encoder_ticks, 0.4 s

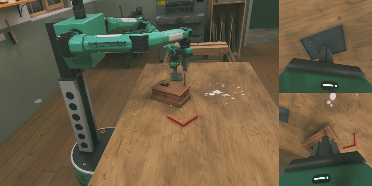R joints 89 0 -96 55 -87 85 15, 702 61 254, 0 0 -100, 65 -76 0, 35. L joints 77 51 -112 79 -92 57 10, 612 409 27, 1 -1 -100, -35 -94 0, 2. Torso joints 705. Base. Camera 738 -1306 801, -23 85 -48, 97 21 -10
3066,2049,954,2679,1055,3011,2217,35,2927,2629,775,2946,996,2691,2163,2,705,0,0,2048

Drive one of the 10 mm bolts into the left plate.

3078,2061,975,2692,1076,3023,2216,25,2956,2701,807,3105,960,2637,2157,0,705,0,0,2048
